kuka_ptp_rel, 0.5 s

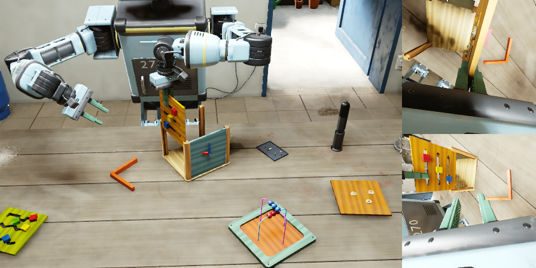R joints 98 58 -71 100 -54 80 -5, 456 -200 303, -19 69 -70, 64 -45 -62, 35. L joints 120 19 -88 116 100 -90 129, 357 23 292, 1 -1 -100, 53 -85 1, 7. Torso joints 457. Base. Camera 1652 130 1049, -82 1 -57, 2 100 -2

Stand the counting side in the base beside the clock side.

L: PTP_REL {A1 -5.28, A2 -0.56, A3 -5.92, A4 0.94, A5 -7.83, A6 4.22, A7 1.09}
L: GRIP(0.0)
